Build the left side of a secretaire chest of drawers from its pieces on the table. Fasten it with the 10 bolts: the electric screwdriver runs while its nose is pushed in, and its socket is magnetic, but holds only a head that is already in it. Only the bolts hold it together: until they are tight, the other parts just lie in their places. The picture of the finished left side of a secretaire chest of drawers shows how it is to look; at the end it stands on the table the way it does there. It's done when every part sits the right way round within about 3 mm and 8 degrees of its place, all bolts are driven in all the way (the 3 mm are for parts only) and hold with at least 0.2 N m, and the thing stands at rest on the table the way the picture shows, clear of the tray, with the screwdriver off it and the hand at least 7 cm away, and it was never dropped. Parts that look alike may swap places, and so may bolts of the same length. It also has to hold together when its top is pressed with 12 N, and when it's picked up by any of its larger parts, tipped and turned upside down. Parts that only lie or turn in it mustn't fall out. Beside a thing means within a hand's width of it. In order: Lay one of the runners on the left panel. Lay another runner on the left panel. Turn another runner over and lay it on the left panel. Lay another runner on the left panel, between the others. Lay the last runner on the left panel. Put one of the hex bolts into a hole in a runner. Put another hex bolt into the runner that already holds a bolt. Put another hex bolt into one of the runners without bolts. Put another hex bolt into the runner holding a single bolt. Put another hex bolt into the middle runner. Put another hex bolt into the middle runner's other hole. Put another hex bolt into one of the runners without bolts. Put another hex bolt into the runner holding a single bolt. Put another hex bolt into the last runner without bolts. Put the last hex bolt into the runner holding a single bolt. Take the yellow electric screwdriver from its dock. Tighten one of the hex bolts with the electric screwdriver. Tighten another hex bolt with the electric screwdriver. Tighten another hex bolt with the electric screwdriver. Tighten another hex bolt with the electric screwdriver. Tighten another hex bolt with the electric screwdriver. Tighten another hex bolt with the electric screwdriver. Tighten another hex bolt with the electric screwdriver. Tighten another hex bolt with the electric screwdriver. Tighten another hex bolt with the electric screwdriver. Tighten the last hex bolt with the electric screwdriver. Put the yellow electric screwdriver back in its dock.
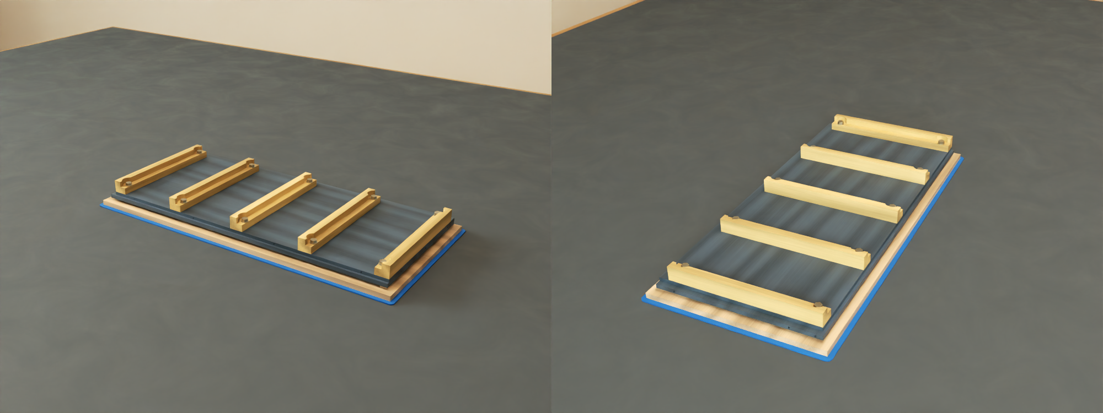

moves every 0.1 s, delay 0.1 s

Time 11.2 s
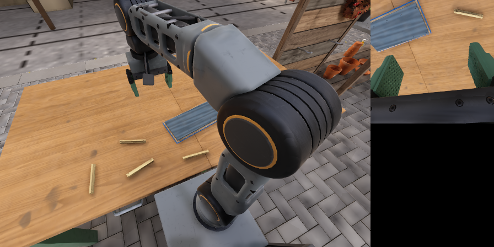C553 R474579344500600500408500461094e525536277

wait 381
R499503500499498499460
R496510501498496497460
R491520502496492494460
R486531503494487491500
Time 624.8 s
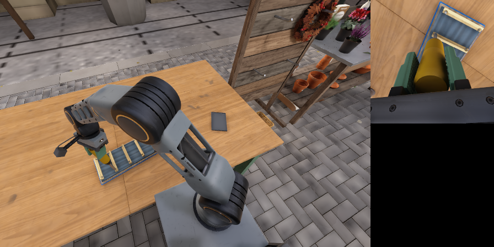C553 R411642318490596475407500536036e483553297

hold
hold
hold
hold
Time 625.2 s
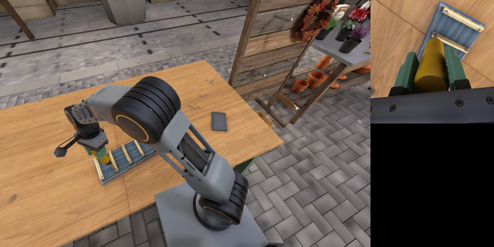C553 R411642318490596475407500536036e483553297

hold
hold
R501504500
hold
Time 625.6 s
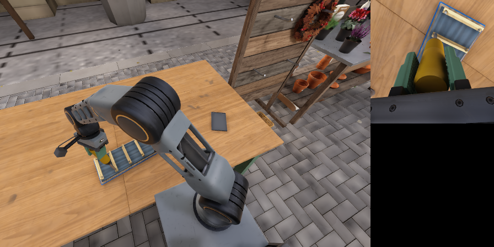C553 R411642318490596475407500536036e483553297

R500503500
hold
hold
hold
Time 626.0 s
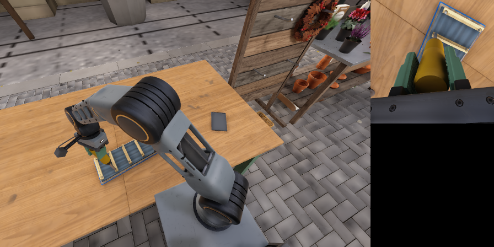C553 R411642318490596475407500536036e483553297

hold
hold
hold
R500503500
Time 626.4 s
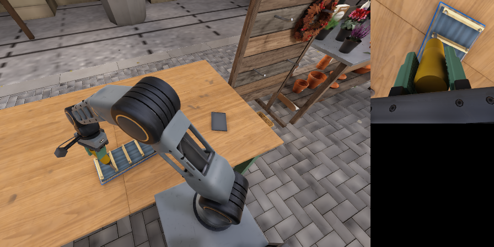C553 R411642318490596475407500536036e483553297

hold
R500504500
hold
hold
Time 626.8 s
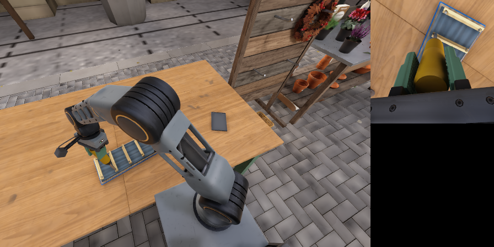C553 R411642318490596475407500536036e483553297

hold
R501504500
hold
hold
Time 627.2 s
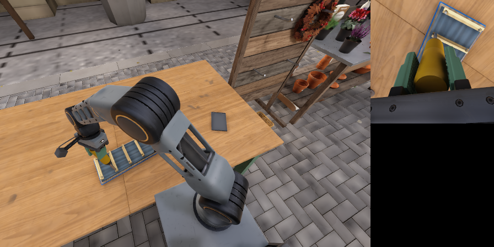C553 R411643318490596475407500536036e483553297

R500503500
hold
hold
hold
